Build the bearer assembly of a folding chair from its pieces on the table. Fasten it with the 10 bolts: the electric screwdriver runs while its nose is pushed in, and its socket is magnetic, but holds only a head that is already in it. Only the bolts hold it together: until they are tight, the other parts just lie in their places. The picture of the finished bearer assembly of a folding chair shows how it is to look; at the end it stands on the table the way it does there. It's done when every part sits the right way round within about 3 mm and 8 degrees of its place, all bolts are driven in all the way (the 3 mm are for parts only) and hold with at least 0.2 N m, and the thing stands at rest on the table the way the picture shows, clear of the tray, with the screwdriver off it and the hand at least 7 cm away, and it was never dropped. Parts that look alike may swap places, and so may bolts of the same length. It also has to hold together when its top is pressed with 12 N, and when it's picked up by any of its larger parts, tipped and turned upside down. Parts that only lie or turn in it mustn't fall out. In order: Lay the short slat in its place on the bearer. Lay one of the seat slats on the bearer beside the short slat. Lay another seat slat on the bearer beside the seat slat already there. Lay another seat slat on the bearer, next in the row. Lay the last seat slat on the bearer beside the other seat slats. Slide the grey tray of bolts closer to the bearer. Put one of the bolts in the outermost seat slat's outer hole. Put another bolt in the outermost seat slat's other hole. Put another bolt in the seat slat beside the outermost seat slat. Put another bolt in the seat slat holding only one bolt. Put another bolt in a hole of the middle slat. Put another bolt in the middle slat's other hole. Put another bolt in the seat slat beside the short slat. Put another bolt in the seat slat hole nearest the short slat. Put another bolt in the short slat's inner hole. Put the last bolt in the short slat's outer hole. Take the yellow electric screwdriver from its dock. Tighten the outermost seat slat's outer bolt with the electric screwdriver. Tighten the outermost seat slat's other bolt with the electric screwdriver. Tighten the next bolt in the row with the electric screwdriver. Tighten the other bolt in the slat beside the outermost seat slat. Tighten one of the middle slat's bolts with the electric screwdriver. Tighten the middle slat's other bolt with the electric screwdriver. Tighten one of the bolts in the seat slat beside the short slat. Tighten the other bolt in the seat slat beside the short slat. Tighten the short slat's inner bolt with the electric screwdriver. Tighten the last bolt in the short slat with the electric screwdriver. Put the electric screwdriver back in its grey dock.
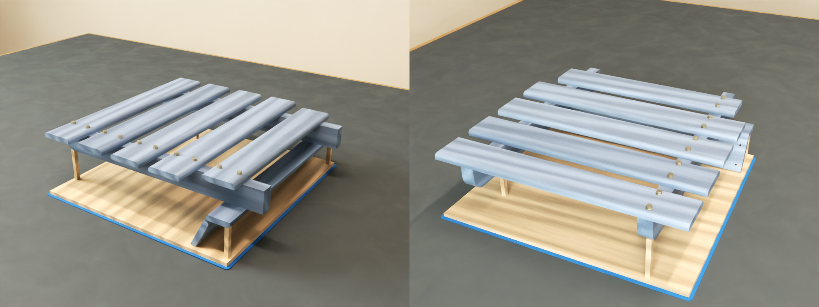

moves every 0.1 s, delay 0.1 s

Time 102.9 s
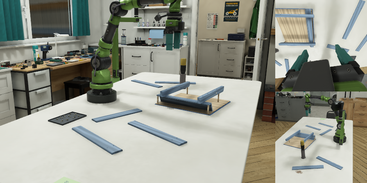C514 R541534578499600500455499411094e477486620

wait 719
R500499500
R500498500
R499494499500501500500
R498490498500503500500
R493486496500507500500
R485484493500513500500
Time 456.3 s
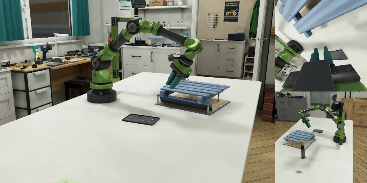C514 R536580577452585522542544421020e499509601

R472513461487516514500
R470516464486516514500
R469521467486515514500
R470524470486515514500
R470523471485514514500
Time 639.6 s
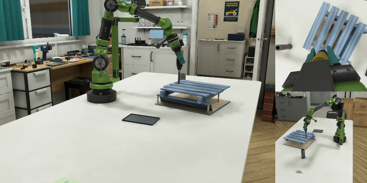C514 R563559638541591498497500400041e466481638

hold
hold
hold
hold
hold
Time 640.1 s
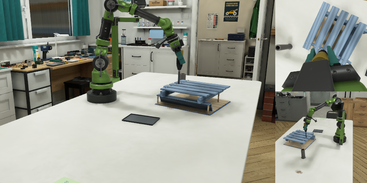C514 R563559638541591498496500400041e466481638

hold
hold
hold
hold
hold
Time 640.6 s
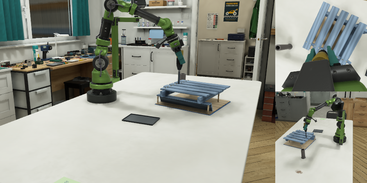C514 R563559638541591498496500400041e466481638

hold
hold
hold
hold
hold
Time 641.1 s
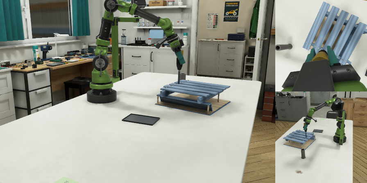C514 R563559638541591498496500400041e466481638

hold
R500505500
R500501499
R500496500
R499492500
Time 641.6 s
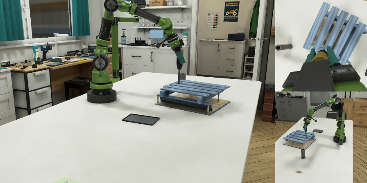C514 R563558638541591498497500400041e466481638

R497489498500500500500
R495486494501500500500
R494491489502500499500
R492496486502500499500
R493499489
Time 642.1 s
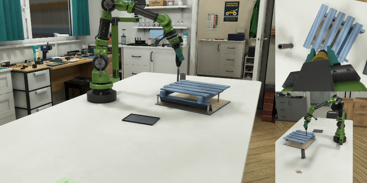C514 R560554634542591500497502400041e461480637

R496500494
R498500497500500500500
hold
R500499500
hold
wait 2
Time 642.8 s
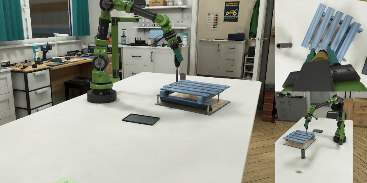C514 R559554632542591501497502400041e461480637

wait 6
R499500500
R499502500
R499504500
R499503500
R500502500
R501501500
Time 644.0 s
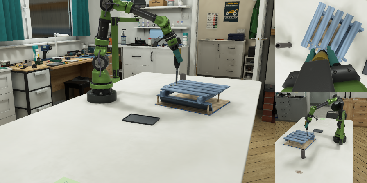C514 R559555632542591501497502400041e461480637

R500502500
R500501500
R500501500
R500503499
R500505499
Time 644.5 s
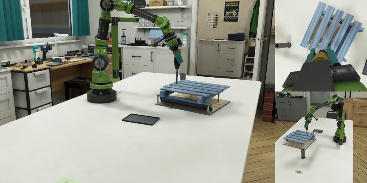C514 R559556632542591501497502400041e461480637

R499507499
R499508500
R499508500
hold
R500508500
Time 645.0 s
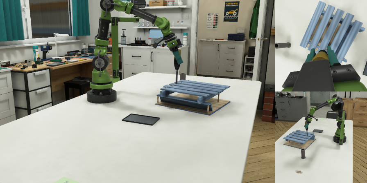C514 R559557632542591501497502400041e461480637

hold
hold
hold
hold
hold
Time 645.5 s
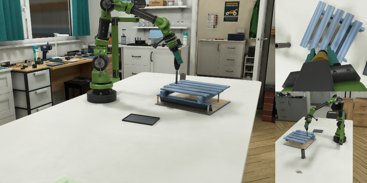C514 R559557632542591501497502400040e461480637

hold
hold
hold
hold
hold
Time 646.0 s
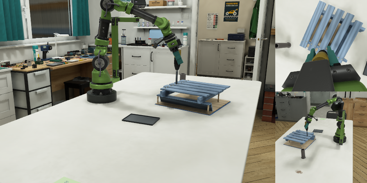C514 R559558632542591501497502400040e461480637

hold
R499507500
hold
hold
R499507500
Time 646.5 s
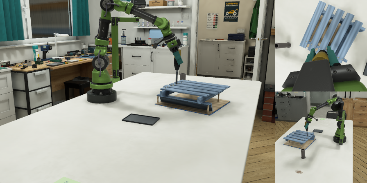C514 R559558632542591501497502400040e461480637

hold
hold
R500508500
hold
hold
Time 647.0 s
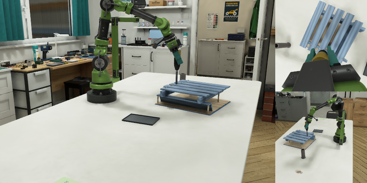C514 R559558632542591501497502400040e461480637

hold
hold
R499508501
hold
hold
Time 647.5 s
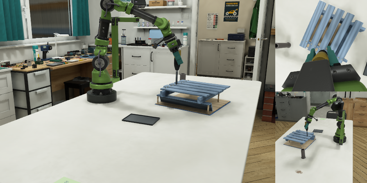C514 R559558632542591501497502400040e461480637

R500508500501500500500
hold
hold
hold
hold
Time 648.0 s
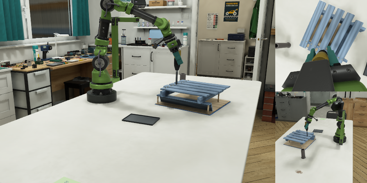C514 R559558632542591501497503400040e461480637

hold
R499507501
R499508501
hold
hold
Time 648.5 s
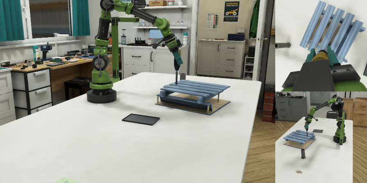C514 R559558632542591501497502400040e461480637

R499508500
hold
hold
R500507500
hold
